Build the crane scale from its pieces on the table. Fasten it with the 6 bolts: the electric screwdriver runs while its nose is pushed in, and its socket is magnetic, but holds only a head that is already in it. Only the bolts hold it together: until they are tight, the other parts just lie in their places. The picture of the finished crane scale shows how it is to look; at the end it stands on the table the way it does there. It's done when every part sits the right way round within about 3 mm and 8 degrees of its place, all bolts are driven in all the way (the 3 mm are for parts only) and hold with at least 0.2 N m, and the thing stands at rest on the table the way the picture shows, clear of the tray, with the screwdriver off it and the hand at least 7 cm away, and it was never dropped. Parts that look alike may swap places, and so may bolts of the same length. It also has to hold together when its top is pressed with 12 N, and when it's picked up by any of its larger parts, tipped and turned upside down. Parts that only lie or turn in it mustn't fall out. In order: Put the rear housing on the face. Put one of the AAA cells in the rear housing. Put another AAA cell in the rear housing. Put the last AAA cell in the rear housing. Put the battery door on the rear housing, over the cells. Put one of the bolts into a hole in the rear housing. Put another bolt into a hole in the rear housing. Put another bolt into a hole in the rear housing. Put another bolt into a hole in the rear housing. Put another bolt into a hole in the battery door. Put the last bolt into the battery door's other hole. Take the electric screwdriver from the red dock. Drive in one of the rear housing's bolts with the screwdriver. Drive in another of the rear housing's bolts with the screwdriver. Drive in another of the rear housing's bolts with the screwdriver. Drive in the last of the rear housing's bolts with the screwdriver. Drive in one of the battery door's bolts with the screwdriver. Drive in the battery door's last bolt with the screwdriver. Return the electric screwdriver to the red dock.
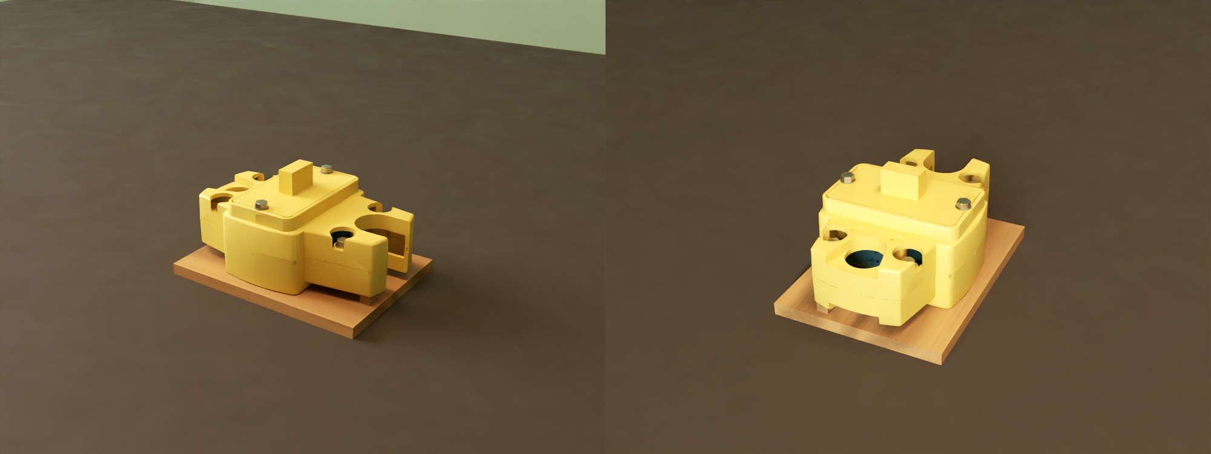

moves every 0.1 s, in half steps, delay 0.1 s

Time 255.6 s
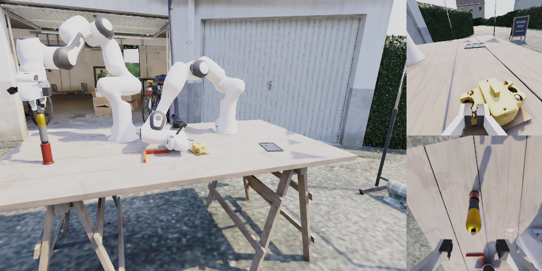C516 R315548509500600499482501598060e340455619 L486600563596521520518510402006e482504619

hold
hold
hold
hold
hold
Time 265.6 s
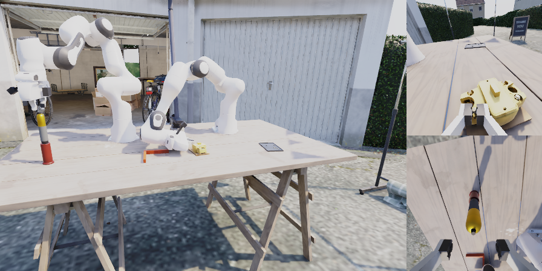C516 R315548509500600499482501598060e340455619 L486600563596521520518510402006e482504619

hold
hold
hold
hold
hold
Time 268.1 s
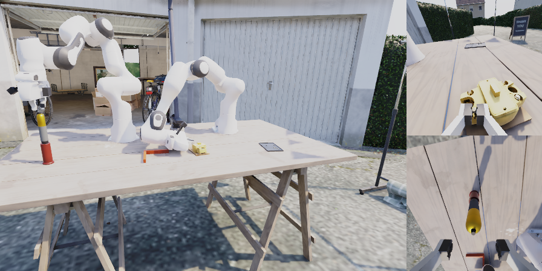C516 R315548509500600499482501598060e340455619 L486600563596520520518510402006e482504619

hold
hold
hold
hold
hold
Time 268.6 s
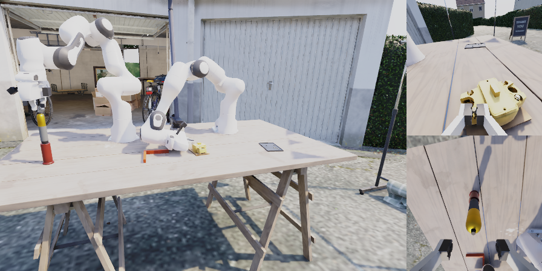C516 R315548509500600499482501598060e340455619 L486600563596521520518510402006e482504619

hold
hold
hold
L500502500502500496514
L500500500501500498504
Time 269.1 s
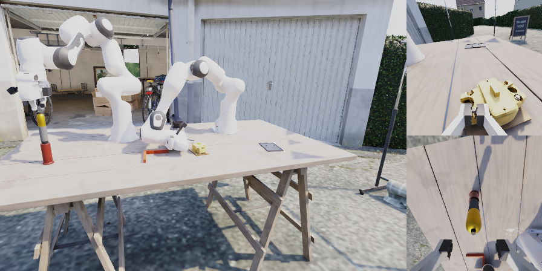C516 R315548509500600499482501598060e340455619 L486600563596521520518510402006e482504619

hold
L500502500
L500502500
hold
hold
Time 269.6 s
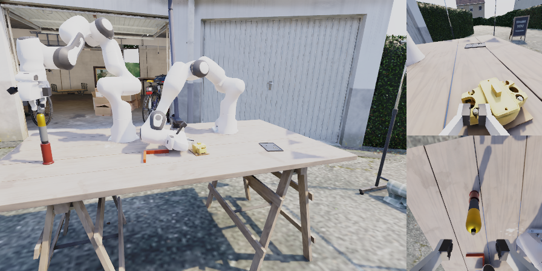C516 R315548509500600499482501598060e340455619 L486600563596521520518510402010e482504619

hold
L500494500
L496476498
L496452498500494500500
L498428499498480504500e514462504
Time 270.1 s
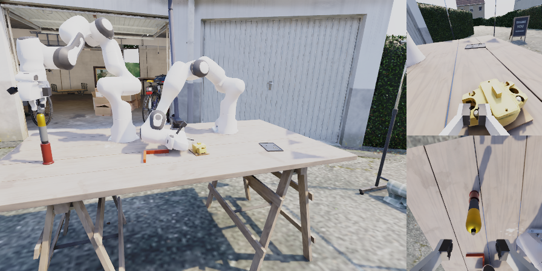C516 R315548509500600499482501598060e340455619 L485597563596520520518510402010e482502620

L514418504496464509505
L528418510492444514500
L547430517489430515500
L565452521486424516500
L575472523483424514497
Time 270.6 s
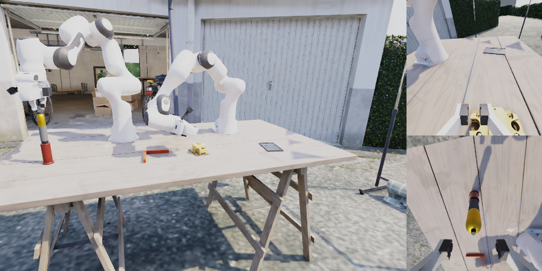C516 R315548509500600499482501598060e340455619 L492578566576532556557508418015e495487616

L582490522479424513500e572436495
L585500521475424511500
L586504519474424508500
L585504516472424505500
L582510517471426500500
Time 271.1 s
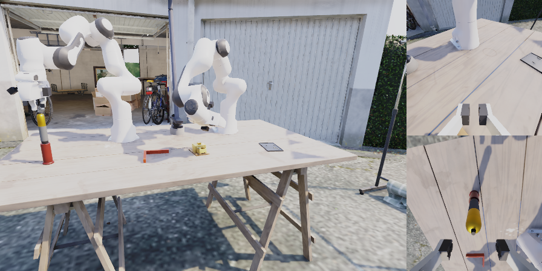C516 R315548509500600499482501598060e340455619 L514577571524551583596503471012e514471617

L585512516470428498500
L585514516471428496500e562450539
L586512514471428491500
L587510515471430487500
L587508515472430483500
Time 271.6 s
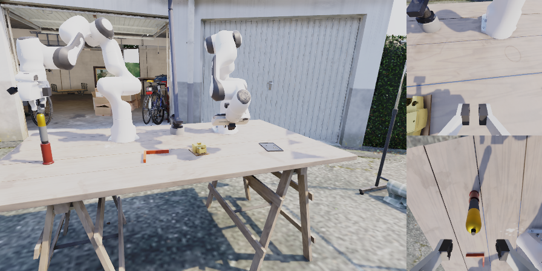C516 R315548509500600499482501598060e340455619 L536580575476571566593499536012e531459627

L587510515476430480500
L589510516477430479500
L590510514480430476500
L590508514484430473500
L589508516486432472500
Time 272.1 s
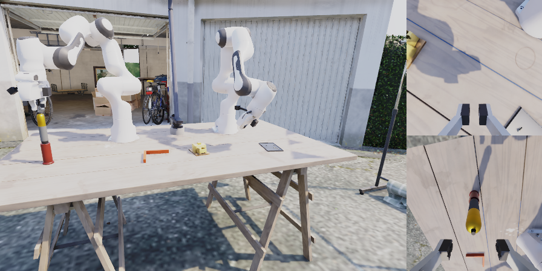C516 R315548509500600499482501598060e340455619 L560583579460587527552497586012e546451642

L591506517489432471500
L589508516492432468500
L591512517497430468500
L591516517501430470500
L590524519505432469500
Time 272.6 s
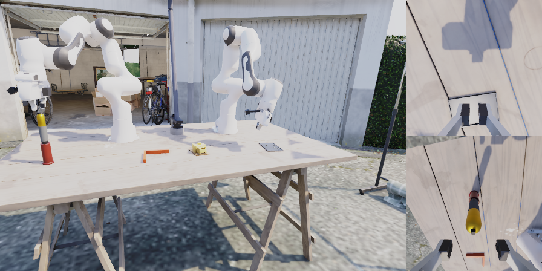C516 R315548509500600499482501598060e340455619 L583585584476597500488497599012e554450651

L587532517507432470500
L579544514510432472500e451530395
L568560511513434475500
L550570507513446480500
L529568504510464487500
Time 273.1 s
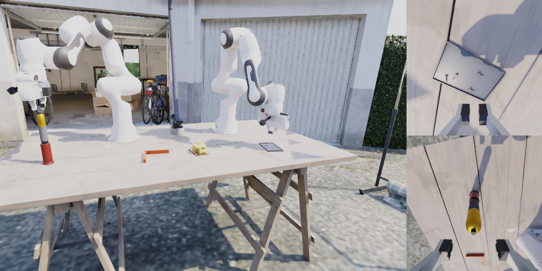C516 R315548509500600499482501598060e340455619 L604596588500600501432499573012e544459626

L512556499505482494500
L503542499
L500528500
L498514499
hold
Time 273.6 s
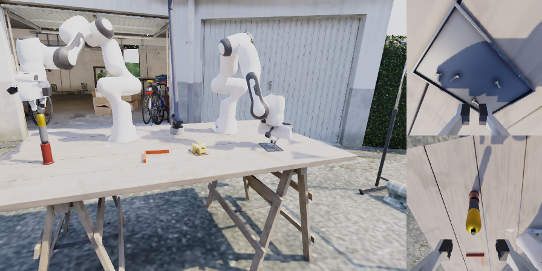C516 R315548509500600499482501598060e340455619 L606608589504600505423500564012e545466615

hold
hold
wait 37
L502504501500498500500
L504512500500494500500
L504518500
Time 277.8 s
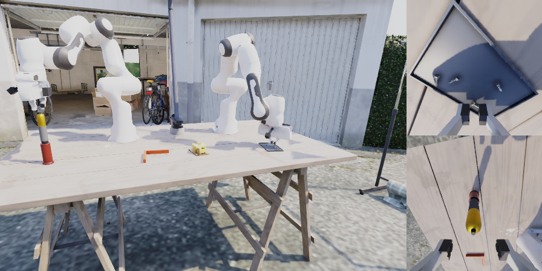C516 R315548509500600499482501598060e340455619 L606609588504600505422500563012e545467614

L500516500
L500508500
L500506500
hold
hold
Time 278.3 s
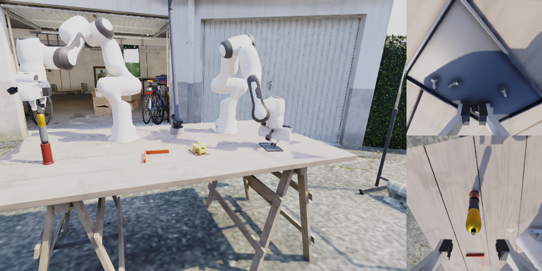C516 R315548509500600499482501598060e340455619 L607611588504600504422501562011e546468613

hold
hold
hold
hold
hold
L498504499
L496504498
hold
L496506498
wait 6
L496506500502500501488
hold
L496506500
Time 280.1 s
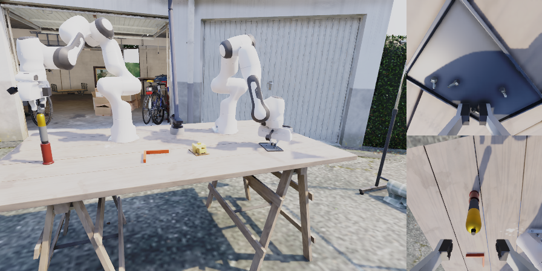C516 R315548509500600499482501598060e340455619 L607611588505600505421501561007e545469612

hold
hold
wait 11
L497506501499498502500
L494504499499482502500
L492504499499468502500
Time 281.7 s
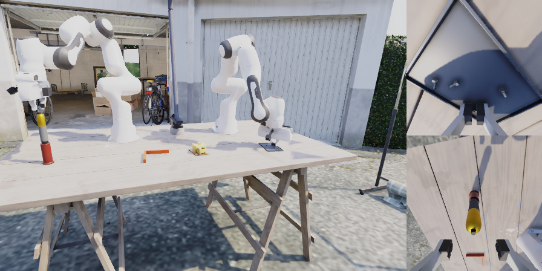C516 R315548509500600499482501598060e340455619 L606611588505600505420501560006e545468612

L492504499502470501500
L494506499502478501500
hold
L496506500499496502515
L497506501499500502506
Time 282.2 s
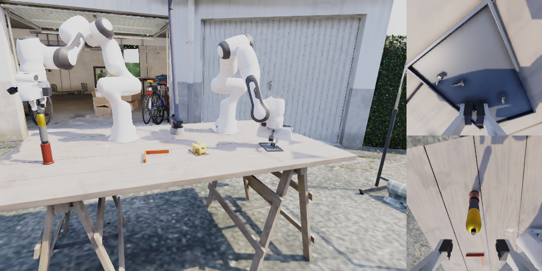C516 R315548509500600499482501598060e340455619 L605611588503600506410500543006e543469612

L497506501500500500500
hold
L500500500
hold
L500500500500500500508
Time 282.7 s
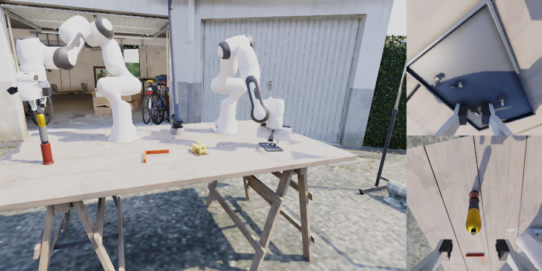C516 R315548509500600499482501598060e340455619 L605611588503600506410500543012e543469612

hold
L500500500
hold
hold
hold
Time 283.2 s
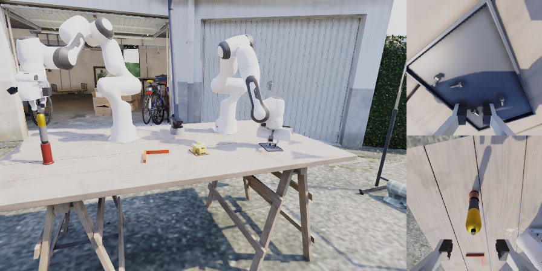C516 R315548509500600499482501598060e340455619 L605611588503600506410500543020e543469611

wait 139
L500498500
L500492500
L500484500500498500500
L500484500500484500500
L501490498500464500500
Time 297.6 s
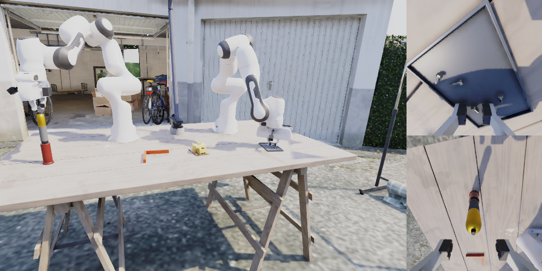C516 R315548509500600499482501598060e340455619 L605609588503600506409500541020e542468613

L501494498500454500500
L503496497500452500491
L503498497500452500500
L503500497500454500500
L503500499500470500500
